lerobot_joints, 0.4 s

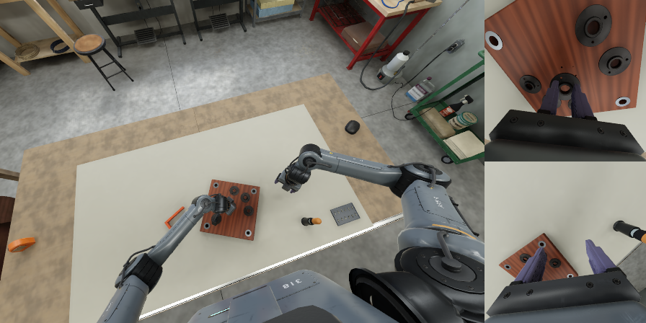R joints 33 56 -66 111 -74 -36 3, 321 -272 233, 0 1 -100, -77 -64 -1, 77. L joints 20 17 -64 75 -48 -49 49, 323 20 87, 1 -16 -99, 84 54 -8, 27. Torso joints 676. Base. Camera 213 -17 1023, 35 -11 -93, -30 -95 0
{"right_j1.pos": 32.8, "right_j2.pos": 55.6, "right_j3.pos": -66.2, "right_j4.pos": 111.0, "right_j5.pos": -73.8, "right_j6.pos": -35.9, "right_j7.pos": 3.4, "right_grip.pos": 81, "left_j1.pos": 20.4, "left_j2.pos": 16.7, "left_j3.pos": -63.9, "left_j4.pos": 74.9, "left_j5.pos": -47.7, "left_j6.pos": -48.6, "left_j7.pos": 49.4, "left_grip.pos": 29, "t1.pos": 675.7, "forward.pos": 0.0, "left.pos": 0.0, "turn_left.pos": 0.0}

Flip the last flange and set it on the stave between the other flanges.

{"right_j1.pos": 33.0, "right_j2.pos": 55.4, "right_j3.pos": -66.3, "right_j4.pos": 110.8, "right_j5.pos": -74.2, "right_j6.pos": -36.3, "right_j7.pos": 3.6, "right_grip.pos": 81, "left_j1.pos": 19.5, "left_j2.pos": 10.4, "left_j3.pos": -62.7, "left_j4.pos": 68.5, "left_j5.pos": -47.2, "left_j6.pos": -59.8, "left_j7.pos": 57.9, "left_grip.pos": 25, "t1.pos": 675.8, "forward.pos": 0.0, "left.pos": 0.0, "turn_left.pos": 0.0}
